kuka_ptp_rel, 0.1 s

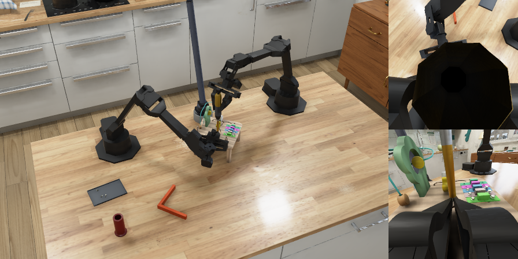R joints 40 35 91 73 88 55, 270 -44 112, -72 64 -26, 67 74 -3, 2. L joints 70 20 63 -4 68 10, 266 -42 249, 23 -42 -87, -87 -50 1, 28. Camera 1589 -671 1310, -73 28 -63, 37 93 -1

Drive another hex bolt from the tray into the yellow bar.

R: GRIP(0.0)
L: GRIP(22.6)
